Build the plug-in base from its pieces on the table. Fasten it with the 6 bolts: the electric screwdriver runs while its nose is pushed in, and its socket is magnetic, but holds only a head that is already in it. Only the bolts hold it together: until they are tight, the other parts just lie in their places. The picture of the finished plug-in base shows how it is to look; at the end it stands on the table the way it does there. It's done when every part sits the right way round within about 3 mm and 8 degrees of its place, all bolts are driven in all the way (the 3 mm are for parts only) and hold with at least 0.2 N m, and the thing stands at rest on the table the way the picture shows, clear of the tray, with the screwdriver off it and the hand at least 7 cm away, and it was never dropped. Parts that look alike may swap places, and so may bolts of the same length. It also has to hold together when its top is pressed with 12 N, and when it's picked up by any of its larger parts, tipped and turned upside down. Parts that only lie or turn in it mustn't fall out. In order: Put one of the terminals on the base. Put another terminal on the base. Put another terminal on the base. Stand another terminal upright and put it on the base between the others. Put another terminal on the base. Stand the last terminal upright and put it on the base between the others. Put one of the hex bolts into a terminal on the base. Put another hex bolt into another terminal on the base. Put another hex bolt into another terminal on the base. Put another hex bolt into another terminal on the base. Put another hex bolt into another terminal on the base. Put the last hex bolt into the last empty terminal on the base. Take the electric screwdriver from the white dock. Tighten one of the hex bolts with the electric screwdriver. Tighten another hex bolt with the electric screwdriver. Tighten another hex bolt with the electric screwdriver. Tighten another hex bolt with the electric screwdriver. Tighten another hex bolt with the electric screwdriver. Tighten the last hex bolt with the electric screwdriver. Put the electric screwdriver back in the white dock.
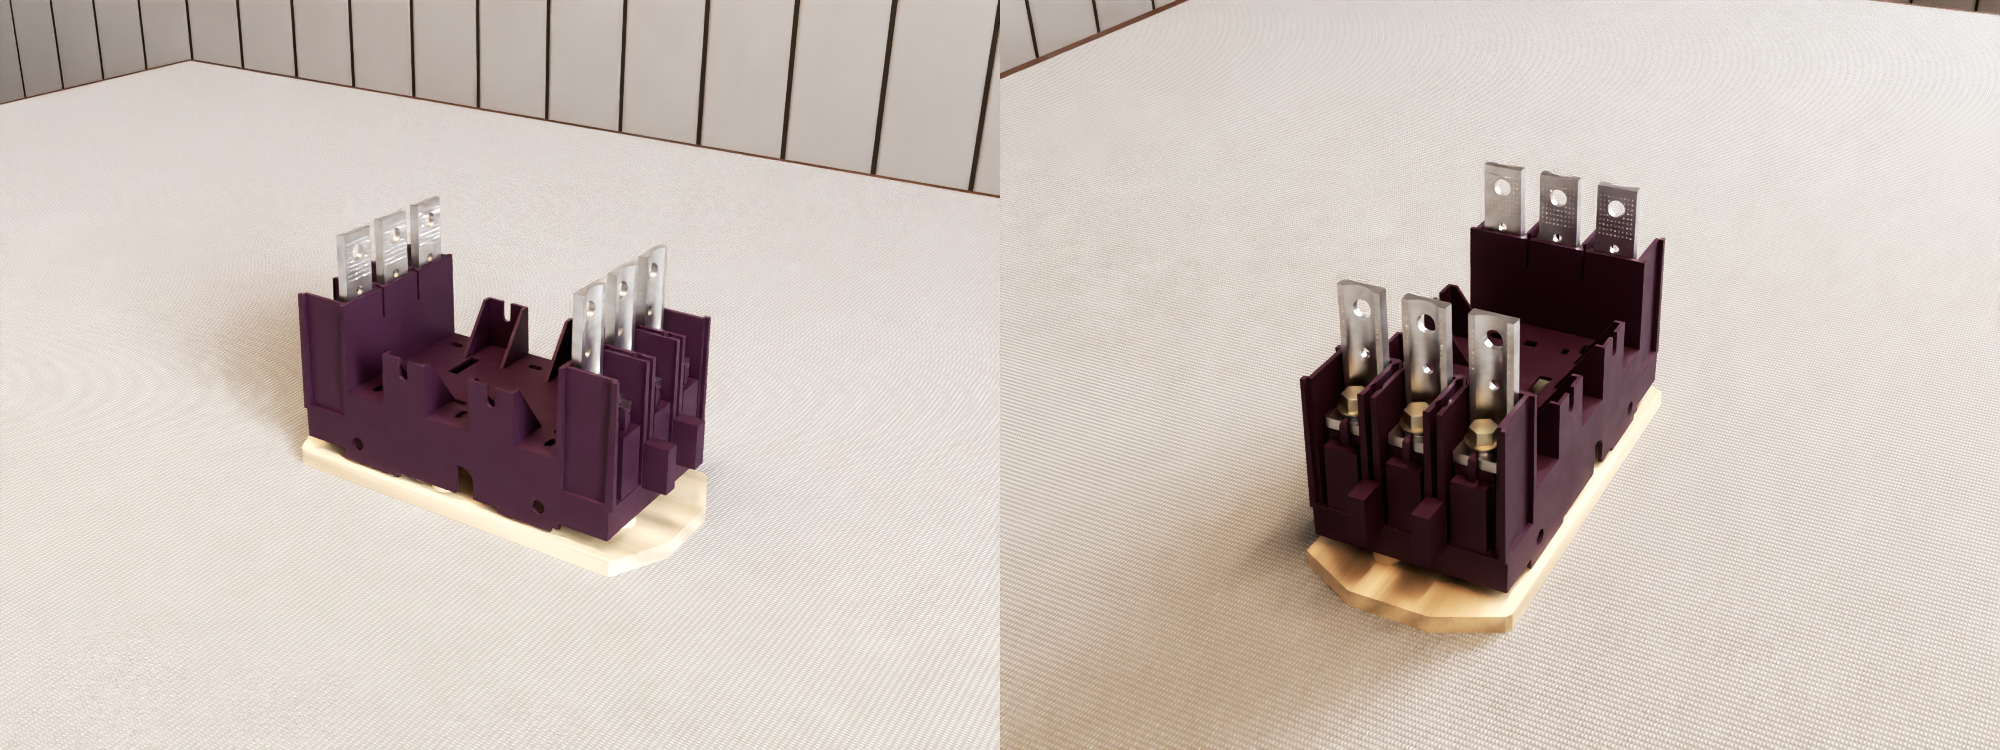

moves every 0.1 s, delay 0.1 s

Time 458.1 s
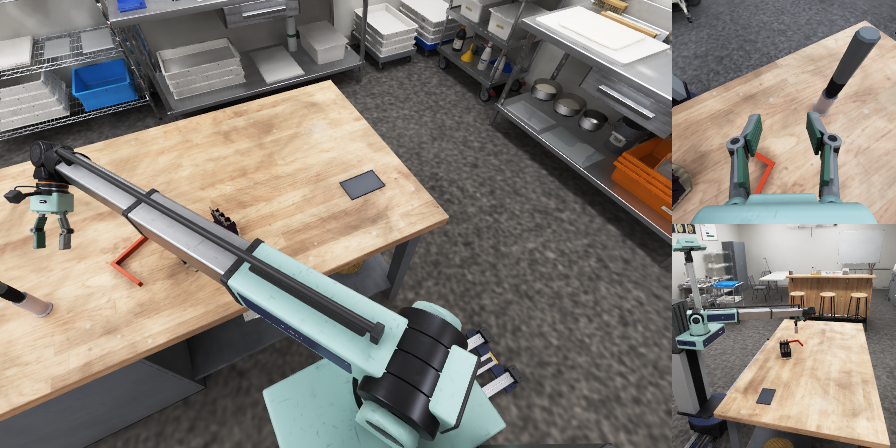C555 R317675357498563422400499502055e339638388

R480484484518484501500
R480484483517484503500
R480484483517484503500
R480484483517483504500
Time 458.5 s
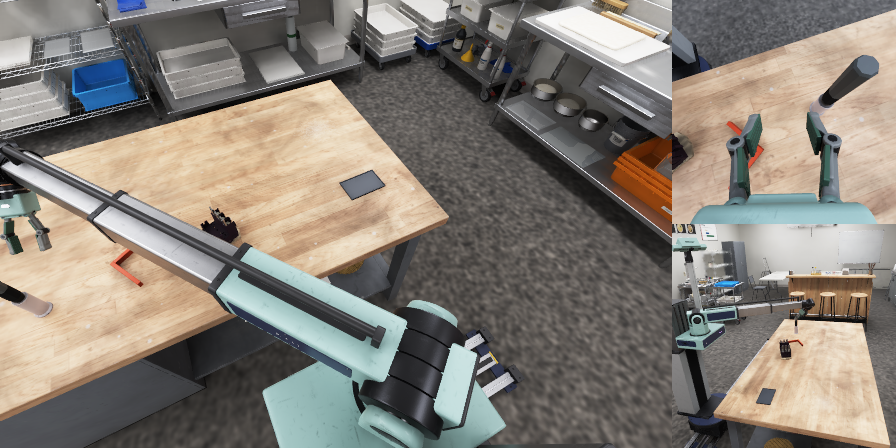C555 R310670351511578438402500482055e326625375

R480485482517483505500
R480485483516484506500
R481485483516484507500
R481485483516484507500
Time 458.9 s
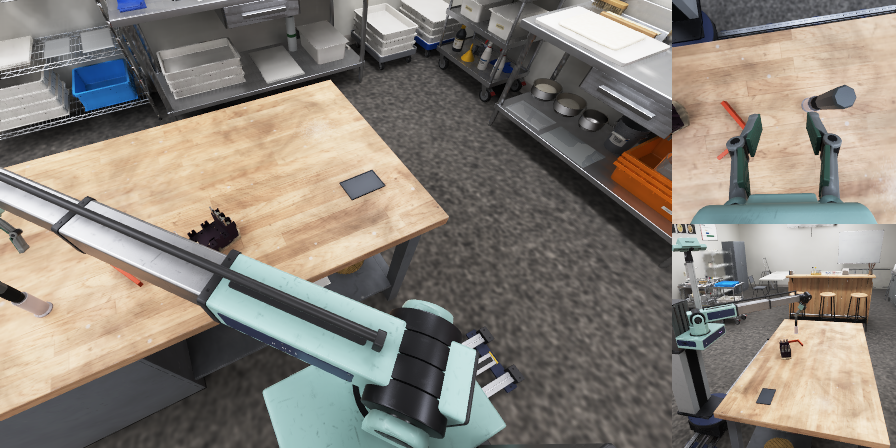C555 R302664345517590460408500460055e315612356

R481485483516484508500
R481485483515484509500
R482486484514484509500
R483486484513484510500
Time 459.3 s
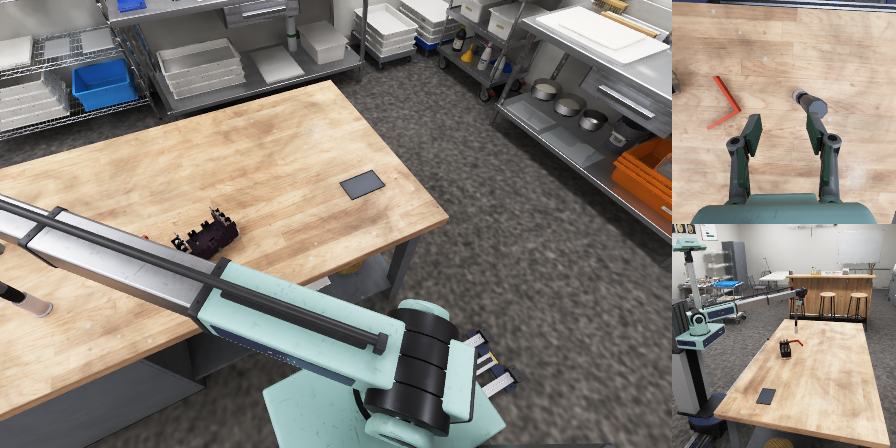C555 R296659339514597480418500443055e311604340

R484488484513484510500
R486493486511486509500
R489498489509489508500
R492502493506493506500
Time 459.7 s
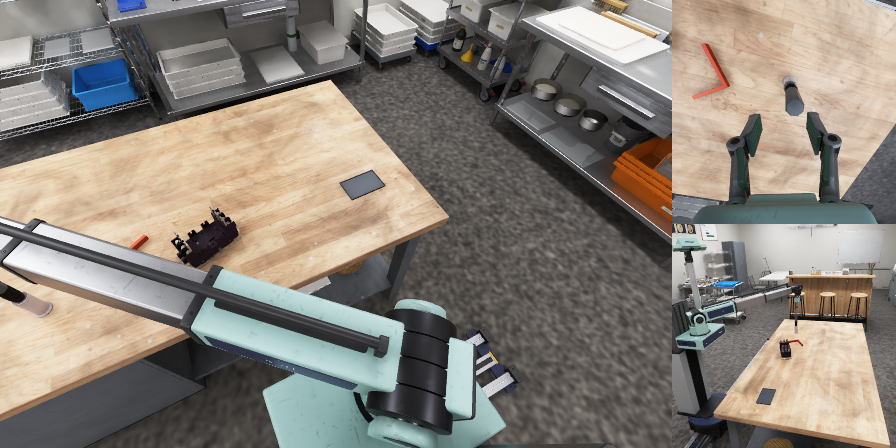C555 R291655334506600495428501431055e311601330

R496504496503496504500
hold
hold
hold
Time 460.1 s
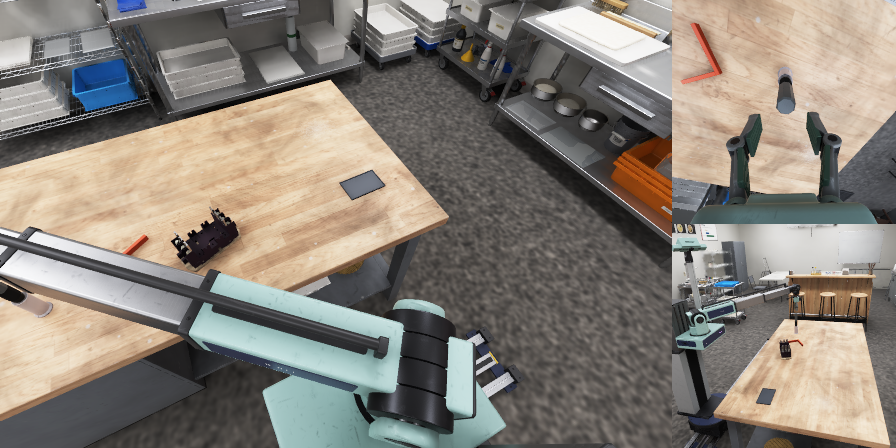C555 R289656332500600500433500426055e313601326

hold
R500501500
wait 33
R500501500500501500500
R500505499500504500500
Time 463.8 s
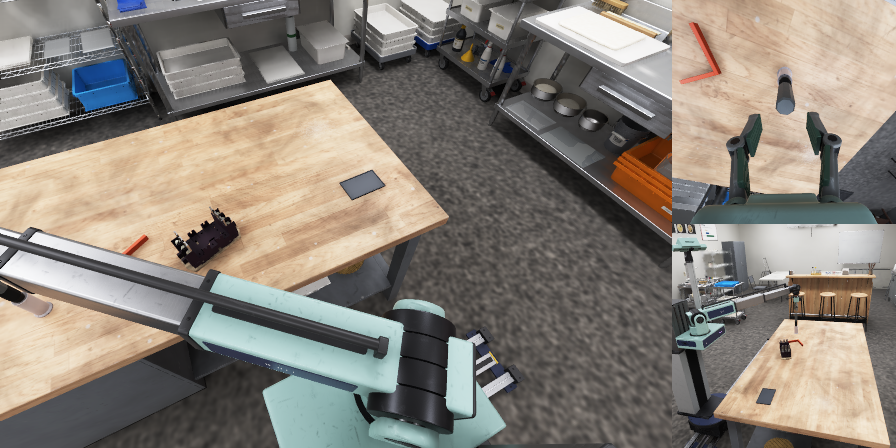C555 R289656332500600500433500426055e313602326

R500511499500508500500
R500519498500512500500
R500528498500513500495
R500536498500511500500
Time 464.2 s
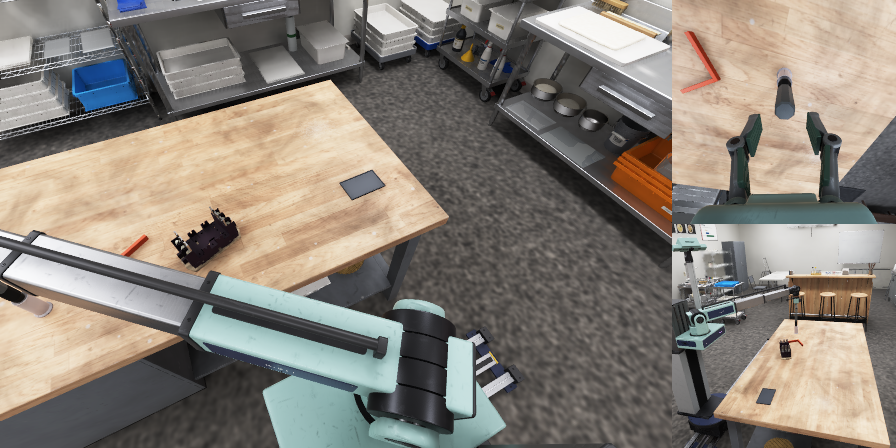C555 R289661332500600500426500433055e313604326

R499542499500507500488
R499546500
R499545500
R500540500
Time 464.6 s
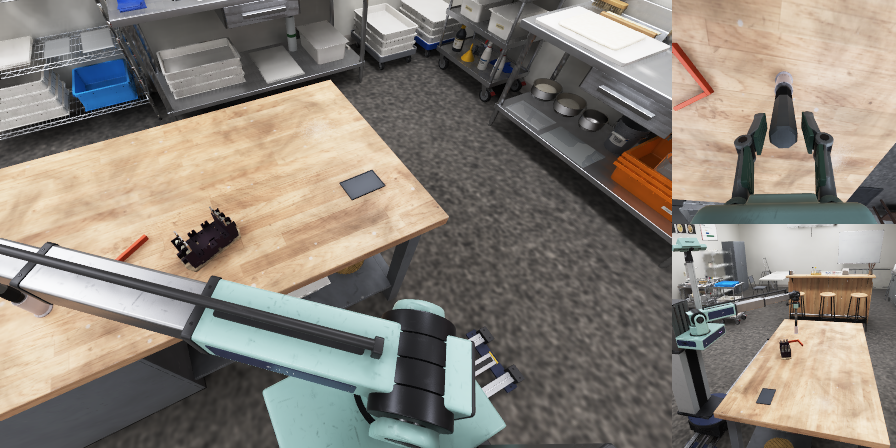C555 R289675332500600500421500439043e312617325

R500531500
R500521500
R500512500
hold
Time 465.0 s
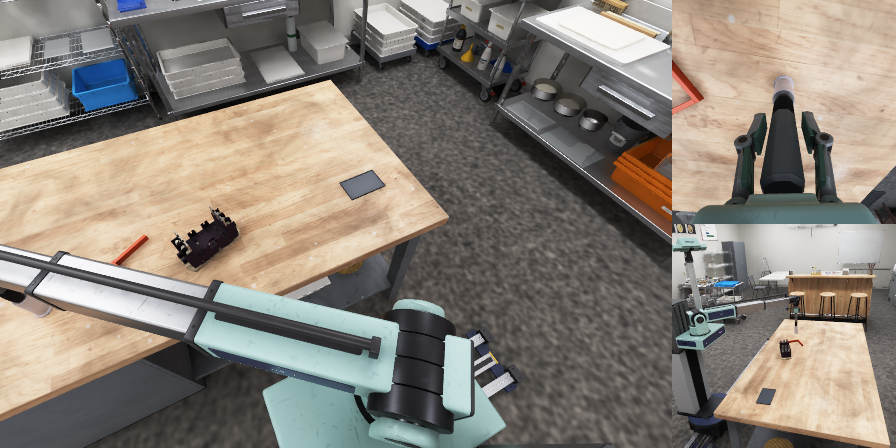C555 R289685332500600500421500439044e312627325

hold
R500500500500500500460
R500500500500500500460
R500500500500500500460
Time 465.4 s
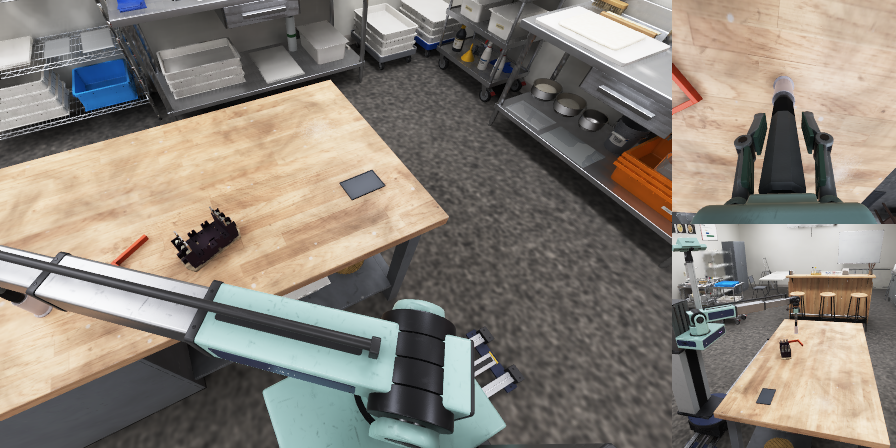C555 R289686332500600500421500439042e312629325

R500500500500500500466
hold
R500499500
R500496500
R500490500
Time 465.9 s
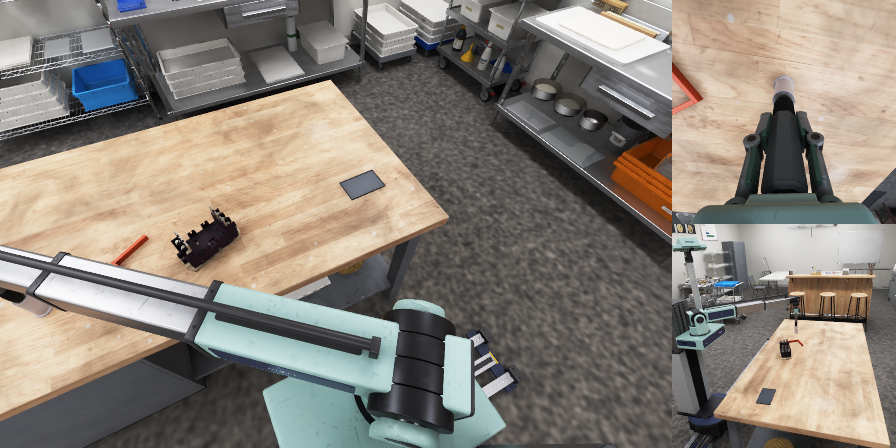C555 R289686332500600500421500439029e312628325

R500482500
R501474500
R501470500
R501469500
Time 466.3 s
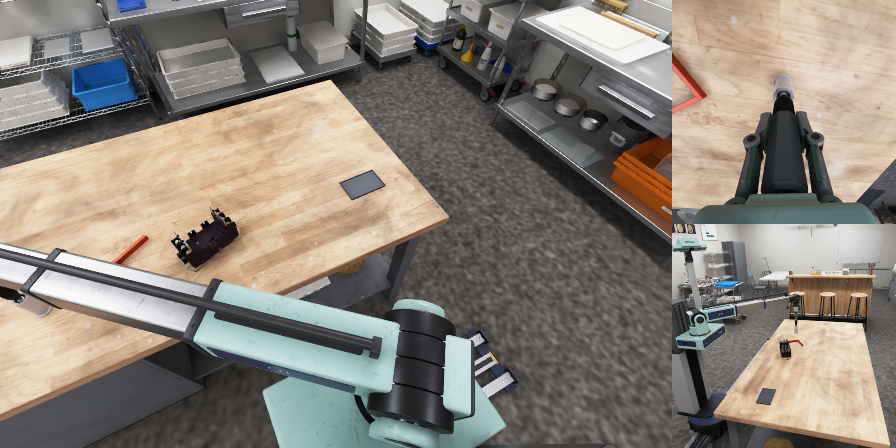C555 R289679332500600500421500439029e313622325

R500469499
R500468499
R500468499
R503470502
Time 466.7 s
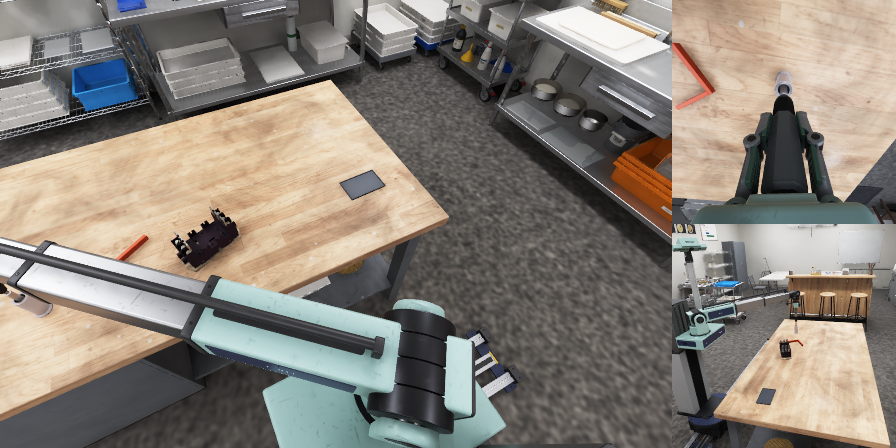C555 R289670331500600500421500439029e313615325

R507473504
R518478509500499500500
R529484514500498500500
R543489520500497500500
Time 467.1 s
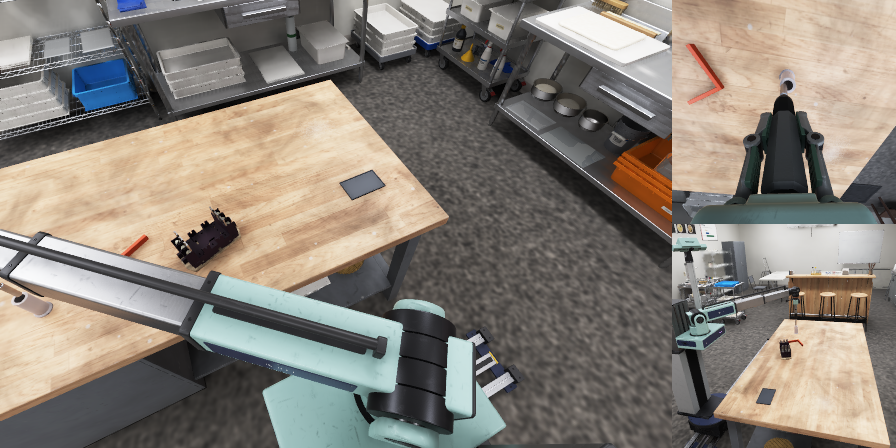C555 R292661333500600500421500439029e315607326

R554492526500497500500
R561494528500497499500
R564495529500496499500
R565495530500496499500
